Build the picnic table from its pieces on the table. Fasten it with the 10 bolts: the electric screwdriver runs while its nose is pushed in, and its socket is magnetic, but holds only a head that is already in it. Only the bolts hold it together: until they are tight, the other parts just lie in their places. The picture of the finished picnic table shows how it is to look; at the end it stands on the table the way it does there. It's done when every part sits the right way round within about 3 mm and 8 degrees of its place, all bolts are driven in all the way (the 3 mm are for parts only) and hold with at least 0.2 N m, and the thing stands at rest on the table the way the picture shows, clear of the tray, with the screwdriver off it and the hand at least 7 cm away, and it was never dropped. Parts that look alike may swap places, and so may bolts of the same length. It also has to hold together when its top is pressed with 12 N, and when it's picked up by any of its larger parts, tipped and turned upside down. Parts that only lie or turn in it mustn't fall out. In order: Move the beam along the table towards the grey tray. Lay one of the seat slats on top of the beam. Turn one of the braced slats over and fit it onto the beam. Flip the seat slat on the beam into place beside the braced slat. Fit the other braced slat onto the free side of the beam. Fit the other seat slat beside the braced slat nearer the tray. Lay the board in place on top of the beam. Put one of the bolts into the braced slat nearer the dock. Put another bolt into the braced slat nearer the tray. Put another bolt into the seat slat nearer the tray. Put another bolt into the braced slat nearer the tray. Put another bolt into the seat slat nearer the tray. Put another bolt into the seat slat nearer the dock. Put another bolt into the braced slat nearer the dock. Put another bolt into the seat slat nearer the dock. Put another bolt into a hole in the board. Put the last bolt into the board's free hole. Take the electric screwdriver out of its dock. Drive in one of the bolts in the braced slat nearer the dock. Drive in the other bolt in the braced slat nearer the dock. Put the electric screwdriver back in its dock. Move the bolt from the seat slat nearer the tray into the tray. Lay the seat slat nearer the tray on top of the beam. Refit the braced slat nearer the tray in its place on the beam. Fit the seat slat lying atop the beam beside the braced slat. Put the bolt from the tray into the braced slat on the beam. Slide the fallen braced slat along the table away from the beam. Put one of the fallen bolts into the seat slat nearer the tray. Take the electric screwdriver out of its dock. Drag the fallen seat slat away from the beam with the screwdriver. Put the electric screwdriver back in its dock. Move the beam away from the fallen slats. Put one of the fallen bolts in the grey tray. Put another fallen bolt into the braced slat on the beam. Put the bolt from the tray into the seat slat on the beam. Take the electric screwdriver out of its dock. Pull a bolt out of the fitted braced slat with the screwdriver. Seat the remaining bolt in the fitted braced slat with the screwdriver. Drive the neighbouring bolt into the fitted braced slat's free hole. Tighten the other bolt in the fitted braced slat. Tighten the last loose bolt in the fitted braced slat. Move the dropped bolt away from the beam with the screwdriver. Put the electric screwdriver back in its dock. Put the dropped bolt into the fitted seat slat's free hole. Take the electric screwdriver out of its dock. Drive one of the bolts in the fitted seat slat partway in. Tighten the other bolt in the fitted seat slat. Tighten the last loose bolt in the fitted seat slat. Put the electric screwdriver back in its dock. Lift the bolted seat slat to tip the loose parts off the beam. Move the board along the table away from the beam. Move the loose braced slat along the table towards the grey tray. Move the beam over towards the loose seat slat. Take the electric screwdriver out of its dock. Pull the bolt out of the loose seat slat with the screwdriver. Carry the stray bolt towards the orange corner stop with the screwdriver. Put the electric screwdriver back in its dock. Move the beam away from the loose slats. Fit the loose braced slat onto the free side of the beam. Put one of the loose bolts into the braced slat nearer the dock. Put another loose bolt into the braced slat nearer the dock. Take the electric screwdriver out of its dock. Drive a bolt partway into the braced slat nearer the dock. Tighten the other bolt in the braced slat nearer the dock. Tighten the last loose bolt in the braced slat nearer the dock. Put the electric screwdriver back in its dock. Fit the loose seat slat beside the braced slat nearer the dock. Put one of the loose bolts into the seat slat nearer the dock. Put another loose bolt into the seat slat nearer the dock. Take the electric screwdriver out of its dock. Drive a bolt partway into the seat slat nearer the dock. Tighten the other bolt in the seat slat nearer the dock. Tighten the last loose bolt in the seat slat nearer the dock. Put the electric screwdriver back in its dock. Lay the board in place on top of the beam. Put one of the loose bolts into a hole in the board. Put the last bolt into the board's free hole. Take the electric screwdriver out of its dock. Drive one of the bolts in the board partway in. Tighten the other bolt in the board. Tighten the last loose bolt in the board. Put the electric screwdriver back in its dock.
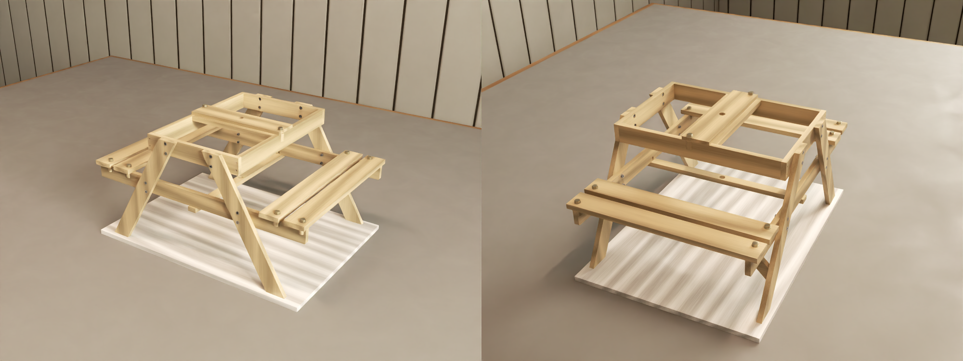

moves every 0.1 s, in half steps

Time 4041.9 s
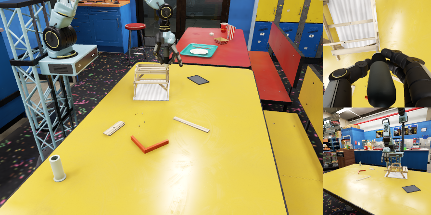C530 R504618605503600500597498478025t500478675i530517678m500526678r470595677e415473589

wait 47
R500496500
hold
R500496500
hold
hold
